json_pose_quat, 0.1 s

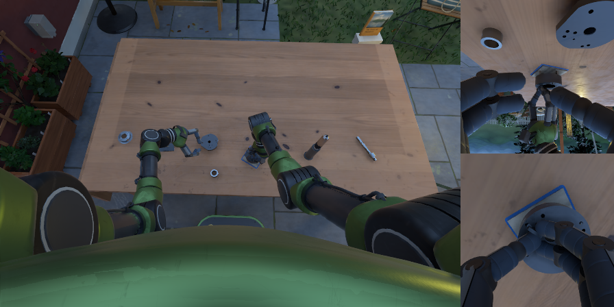R 455 -105 62, 1 15 -99, 82 57 9, 0, tips 0 -5 143, 12 7 146, -12 5 145. L 473 152 121, -9 -68 -73, 98 -18 5, 22, tips 0 20 129, 12 -19 130, -12 -18 131. Base. Camera 89 3 1045, 36 1 -93, 3 -100 0
{"right": {"position": [0.455, -0.105, 0.062], "rotation": [0.031, -0.461, -0.884, -0.066], "gripper": 0.000, "thumb": [0.000, -0.005, 0.143], "index": [0.012, 0.007, 0.146], "middle": [-0.012, 0.005, 0.145]}, "left": {"position": [0.473, 0.152, 0.121], "rotation": [0.253, 0.721, 0.587, -0.266], "gripper": 0.022, "thumb": [0.000, 0.020, 0.129], "index": [0.012, -0.019, 0.130], "middle": [-0.012, -0.018, 0.131]}, "base": [0.000, 0.000, 0.000]}

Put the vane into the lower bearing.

{"right": {"position": [0.455, -0.105, 0.061], "thumb": [0.000, -0.008, 0.144], "index": [0.012, 0.008, 0.146], "middle": [-0.012, 0.007, 0.145]}, "left": {"position": [0.473, 0.151, 0.121], "rotation": [0.253, 0.721, 0.588, -0.266], "gripper": 0.021, "middle": [-0.012, -0.018, 0.130]}}
